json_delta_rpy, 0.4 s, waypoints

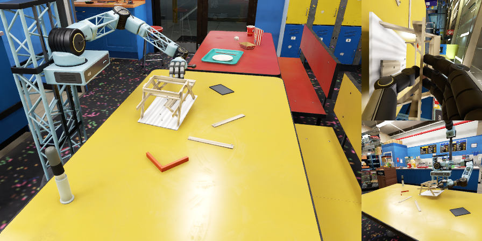R 595 141 161, 6 -98 -19, -5 -19 98, 1, tips 0 -14 176, 30 10 178, 0 10 179, -30 11 178. Base. Camera 825 -1326 729, -12 86 -49, 99 14 -1

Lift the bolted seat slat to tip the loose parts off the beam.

{"arm": {"position": {"x": -3.1, "y": -12.9, "z": 20.5}, "rotation": {"roll": 4.1, "pitch": -0.9, "yaw": 0.0}, "thumb": {"thumb_x": 0.0, "thumb_y": 11.5, "thumb_z": -4.9}, "index": {"index_x": 0.0, "index_y": -6.0, "index_z": -2.3}, "middle": {"middle_x": 0.0, "middle_y": -6.2, "middle_z": -3.1}, "ring": {"ring_x": 0.0, "ring_y": -4.0, "ring_z": -2.1}}, "base": {"forward": 0.0, "left": 0.1, "turn_left": 0.0}}
